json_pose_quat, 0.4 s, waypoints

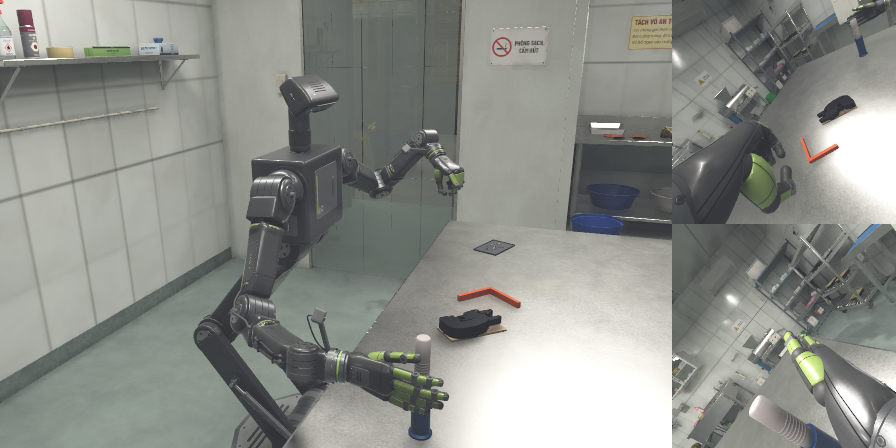R 509 -554 195, 72 70 0, 70 -72 0, 29, tips 56 104 74, 26 143 96, 4 153 101, -17 145 97, -40 123 85. L 402 301 285, 16 -13 -98, -75 63 -21, 4, tips 18 -33 107, 18 -61 108, 6 -43 74, -10 -40 66, -21 -39 60. Base. Camera 706 -1468 749, -35 89 -30, 93 36 -2
{"right": {"position": [0.509, -0.554, 0.195], "rotation": [0.266, -0.656, -0.267, -0.654], "gripper": 0.029, "thumb": [0.056, 0.104, 0.074], "index": [0.026, 0.143, 0.096], "middle": [0.004, 0.153, 0.101], "ring": [-0.017, 0.145, 0.097], "little": [-0.040, 0.123, 0.085]}, "left": {"position": [0.402, 0.301, 0.285], "rotation": [0.045, -0.422, 0.900, -0.096], "gripper": 0.004, "thumb": [0.018, -0.033, 0.107], "index": [0.018, -0.061, 0.108], "middle": [0.006, -0.043, 0.074], "ring": [-0.010, -0.040, 0.066], "little": [-0.021, -0.039, 0.060]}, "base": [0.000, 0.000, 0.000]}

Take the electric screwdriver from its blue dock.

{"right": {"position": [0.526, -0.503, 0.195], "gripper": 0.030, "ring": [-0.017, 0.144, 0.098], "little": [-0.040, 0.124, 0.085]}, "left": {"index": [0.018, -0.060, 0.107], "middle": [0.006, -0.044, 0.074], "little": [-0.021, -0.039, 0.059]}}
